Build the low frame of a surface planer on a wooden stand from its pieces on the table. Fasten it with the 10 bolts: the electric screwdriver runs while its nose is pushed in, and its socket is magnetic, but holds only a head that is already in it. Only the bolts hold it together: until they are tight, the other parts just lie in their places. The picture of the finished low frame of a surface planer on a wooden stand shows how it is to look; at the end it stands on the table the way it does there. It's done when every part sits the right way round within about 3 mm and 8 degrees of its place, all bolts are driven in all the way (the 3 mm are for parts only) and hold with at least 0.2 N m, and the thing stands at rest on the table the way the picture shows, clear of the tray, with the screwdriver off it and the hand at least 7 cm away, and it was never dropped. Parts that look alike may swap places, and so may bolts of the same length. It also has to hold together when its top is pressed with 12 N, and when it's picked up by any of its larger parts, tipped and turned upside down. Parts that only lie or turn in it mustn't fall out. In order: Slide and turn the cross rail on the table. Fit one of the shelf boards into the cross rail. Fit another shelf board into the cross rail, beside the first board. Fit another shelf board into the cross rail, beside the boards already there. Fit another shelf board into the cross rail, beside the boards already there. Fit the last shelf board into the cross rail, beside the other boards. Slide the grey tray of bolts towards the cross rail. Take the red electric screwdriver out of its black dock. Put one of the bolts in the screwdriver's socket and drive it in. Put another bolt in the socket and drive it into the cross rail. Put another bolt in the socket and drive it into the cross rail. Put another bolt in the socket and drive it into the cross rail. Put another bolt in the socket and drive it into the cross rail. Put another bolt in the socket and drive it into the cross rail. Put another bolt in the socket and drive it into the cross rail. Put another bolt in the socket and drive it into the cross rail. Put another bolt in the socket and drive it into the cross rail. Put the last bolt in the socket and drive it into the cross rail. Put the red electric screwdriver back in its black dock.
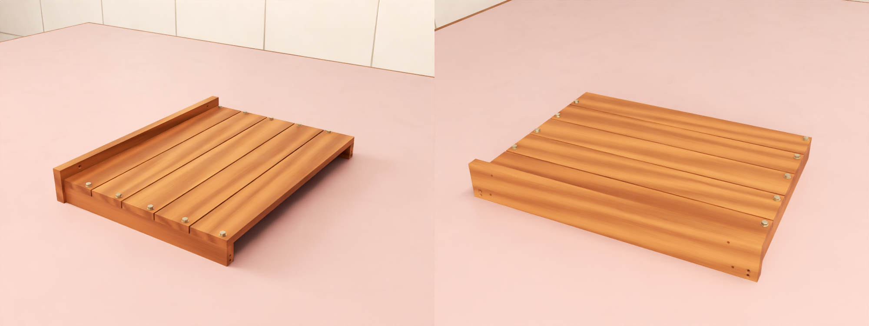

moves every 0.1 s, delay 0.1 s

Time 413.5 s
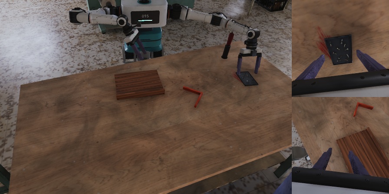C546 R494700546548586483466500406062e388642571 L674728530504593463599501512118e630668618

L501510495
L501506497
L501504499500499500500
hold
L500501500
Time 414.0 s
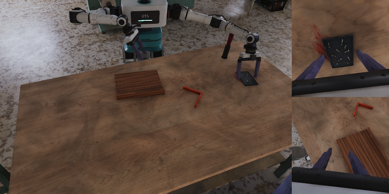C546 R494700546548586483466500406062e388642571 L675733528504593463599501512118e628670614

L500501500500500499460
L500500500500500500460
L500500500500500500460
hold
L500500500500500500460
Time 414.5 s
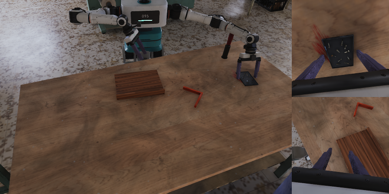C546 R494700546548586483466500406062e388642571 L675733528504593463599500512111e628671615

L500500500500500500490
L500500500500500500490
L500500500500500500490
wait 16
L498499501
L496498501
L493497502
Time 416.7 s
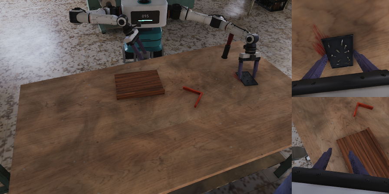C546 R494700546548586483466500406062e388642571 L675733528505593463599500513096e629670615

L490496502
L486496502
L484495502
L482495501
L482494501
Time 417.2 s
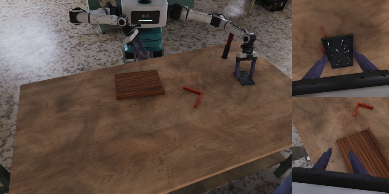C546 R494700546548586483466500406062e388642571 L669733529505593463599500513096e630670620

L480494503
L479495504
L478495505
L477495505
L476496504
